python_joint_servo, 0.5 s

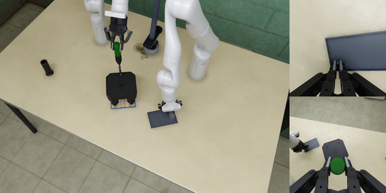R joints 23 -1 -41 108 30 55 114, 337 -31 1109, 52 12 -85, 21 -98 -1, 31. L joints 24 35 17 125 -12 27 -30, 376 287 793, -8 10 -99, 51 -85 -12, 6. Camera 1017 433 1987, -47 -22 -85, -43 90 1
right.servo_j([0.402, -0.015, -0.724, 1.891, 0.522, 0.960, 1.981])
right.gripper.move(0.031)
left.servo_j([0.427, 0.611, 0.301, 2.188, -0.203, 0.470, -0.526])
left.gripper.move(0.006)

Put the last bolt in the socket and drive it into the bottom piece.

right.servo_j([0.402, -0.015, -0.724, 1.898, 0.525, 0.953, 1.976])
right.gripper.move(0.000)
left.servo_j([0.437, 0.621, 0.307, 2.181, -0.199, 0.474, -0.534])
left.gripper.move(0.010)
